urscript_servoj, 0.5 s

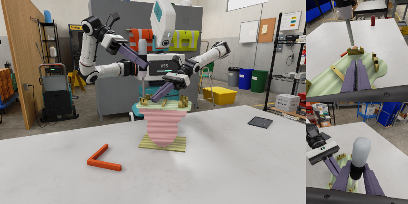R joints 86 47 -37 73 -77 91 -29, 585 -240 348, 40 72 -56, 87 -49 -1, 32. L joints 113 10 -114 84 -48 14 -19, 553 -189 195, 30 -82 -49, -94 -35 0, 4. Torso joints 217. Base. Camera 1328 -427 409, -92 27 -27, 29 96 0
servoj([1.4992, 0.8260, -0.6385, 1.2771, -1.3374, 1.5811, -0.5142]) # right
rq_move(191) # right
servoj([1.9708, 0.1802, -1.9925, 1.4643, -0.8352, 0.2450, -0.3236]) # left
rq_move(246) # left
set_torso([0.217])
set_base([0.000, 0.000, 0.0000])

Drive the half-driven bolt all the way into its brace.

servoj([1.4897, 0.8197, -0.6429, 1.2722, -1.3450, 1.5659, -0.5224]) # right
rq_move(255) # right
servoj([1.9666, 0.1744, -1.9969, 1.4591, -0.8346, 0.2574, -0.3241]) # left
rq_move(241) # left
set_base([0.000, 0.000, 0.0001])
